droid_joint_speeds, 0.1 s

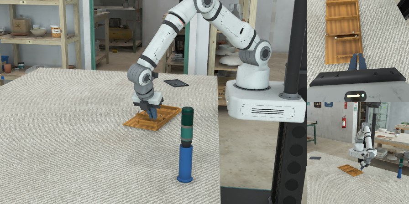R joints -40 50 90 -16 67 157, 476 278 821, -18 -48 -86, -95 30 3, 6. Torso joints 480. Base. Camera 301 1738 1335, 11 -95 -30, -99 -12 1

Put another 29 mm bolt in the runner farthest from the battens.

[0.00, 0.03, 0.00, 0.00, -0.03, 0.01, 1.00, 0.000, 0.000, 0.000, 0.00]
